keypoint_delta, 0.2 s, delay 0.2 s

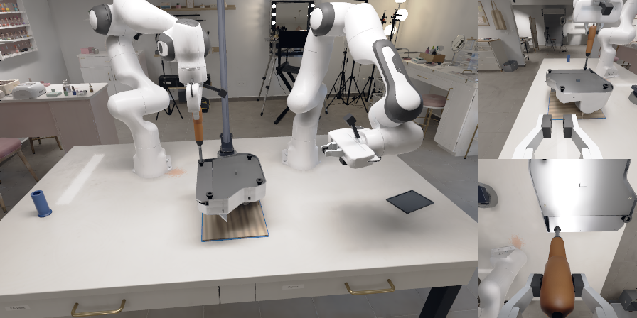R -148 325 949, 1 100 0, 8 0 -100, 35. L 266 406 810, -99 11 -7, -7 0 100, 14. Camera 695, -1 47 88, 100 2 0

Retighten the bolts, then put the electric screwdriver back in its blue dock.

R500503500499501491498501511 L500500500500500500500500500
